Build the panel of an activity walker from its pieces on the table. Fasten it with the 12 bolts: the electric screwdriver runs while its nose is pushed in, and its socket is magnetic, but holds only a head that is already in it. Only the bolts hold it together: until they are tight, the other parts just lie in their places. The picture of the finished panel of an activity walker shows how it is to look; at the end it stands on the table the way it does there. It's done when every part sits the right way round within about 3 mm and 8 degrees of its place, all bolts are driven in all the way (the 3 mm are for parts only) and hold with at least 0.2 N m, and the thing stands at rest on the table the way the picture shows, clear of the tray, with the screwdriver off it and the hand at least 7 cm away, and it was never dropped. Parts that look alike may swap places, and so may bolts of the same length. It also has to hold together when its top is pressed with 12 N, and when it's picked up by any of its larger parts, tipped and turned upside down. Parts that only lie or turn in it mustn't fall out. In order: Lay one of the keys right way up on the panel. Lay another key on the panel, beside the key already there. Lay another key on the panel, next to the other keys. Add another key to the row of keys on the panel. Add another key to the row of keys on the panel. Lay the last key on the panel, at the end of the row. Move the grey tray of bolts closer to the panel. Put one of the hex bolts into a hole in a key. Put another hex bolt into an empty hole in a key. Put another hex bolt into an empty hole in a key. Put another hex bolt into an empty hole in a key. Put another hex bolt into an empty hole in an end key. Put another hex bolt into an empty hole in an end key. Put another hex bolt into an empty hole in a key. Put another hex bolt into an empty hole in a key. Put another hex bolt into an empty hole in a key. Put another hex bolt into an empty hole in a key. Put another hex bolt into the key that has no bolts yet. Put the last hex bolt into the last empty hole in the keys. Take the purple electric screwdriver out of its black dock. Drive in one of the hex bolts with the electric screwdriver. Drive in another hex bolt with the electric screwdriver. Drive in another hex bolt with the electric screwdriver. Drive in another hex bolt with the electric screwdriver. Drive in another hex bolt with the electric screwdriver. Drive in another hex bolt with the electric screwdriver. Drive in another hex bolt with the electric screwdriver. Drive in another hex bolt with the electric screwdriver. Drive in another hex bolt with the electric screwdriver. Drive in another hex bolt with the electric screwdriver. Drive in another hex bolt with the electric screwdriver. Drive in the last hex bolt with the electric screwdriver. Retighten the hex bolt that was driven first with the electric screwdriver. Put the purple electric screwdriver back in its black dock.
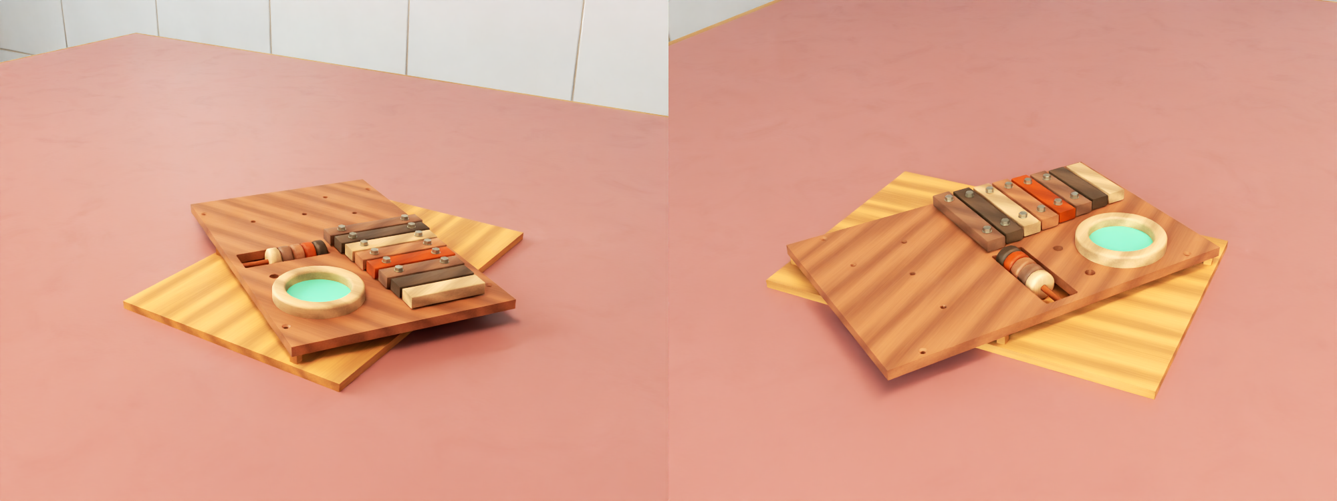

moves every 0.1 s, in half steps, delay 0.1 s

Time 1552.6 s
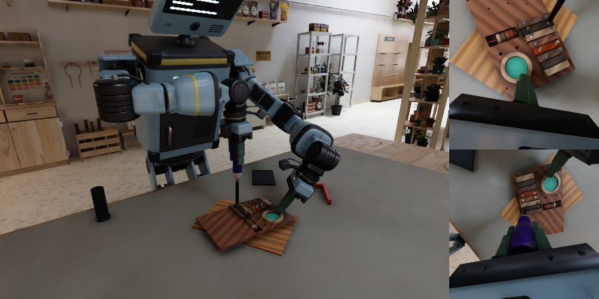C518 R507569435502600502548500412034e436514403 L539607423447584506512501599000e560548496

hold
hold
hold
hold
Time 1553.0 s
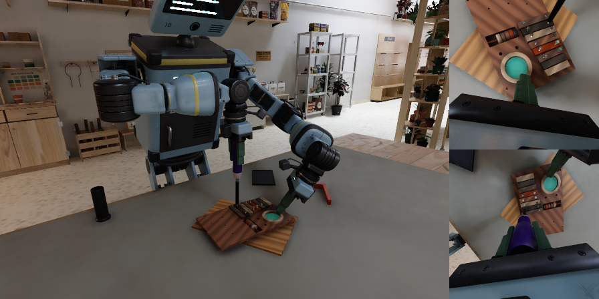C518 R507569435502600502548500412034e436514403 L539607423447584506512501599000e560548496

hold
hold
hold
hold
